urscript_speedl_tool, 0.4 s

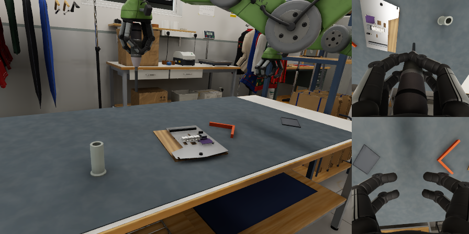R 473 137 1120, 0 100 0, -92 0 -40, 44, tips 18 -30 131, 18 30 131, -18 30 131, -18 -30 131. L -126 27 764, 1 99 11, -85 7 -53, 0, tips 22 3 141, 18 -9 143, -18 -8 143, -18 18 146. Base. Camera 404, 2 31 95, 100 -6 0

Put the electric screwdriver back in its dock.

speedl(in_tool([-0.001, -0.003, 0.001, 0.00, 0.00, 0.00]), a=5) # right
rq_move(166) # right
set_thumb([0.000, 0.000, 0.000]) # right
set_index([0.000, 0.000, 0.000]) # right
set_middle([0.000, 0.000, 0.000]) # right
set_ring([0.000, 0.000, 0.000]) # right
speedl(in_tool([-0.001, -0.003, -0.001, 0.00, 0.00, 0.00]), a=5) # left
rq_move(255) # left
set_thumb([0.000, 0.000, 0.000]) # left
set_index([0.000, 0.000, 0.000]) # left
set_middle([0.000, 0.000, 0.000]) # left
set_ring([0.000, 0.000, 0.000]) # left
set_base([0.000, 0.056, 0.001])
